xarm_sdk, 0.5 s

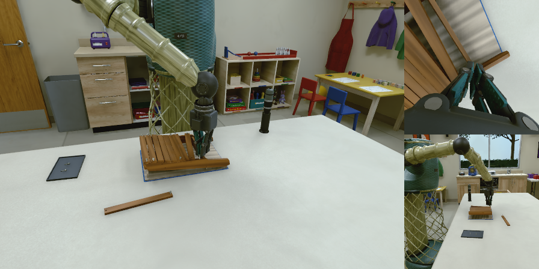R 710 73 82, 0 0 -100, 57 82 0, 5. Base. Camera 1463 5 517, -89 8 -45, 8 100 2
arm.set_servo_cartesian([710.4, 72.6, 81.8, -179.9, 0.0, 145.0])
arm.set_gripper_position(38)
base.move(0.0, 0.0, 0.0)

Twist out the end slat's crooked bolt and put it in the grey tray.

arm.set_servo_cartesian([707.0, 61.5, 81.6, -179.7, 0.0, 176.2])
arm.set_gripper_position(0)
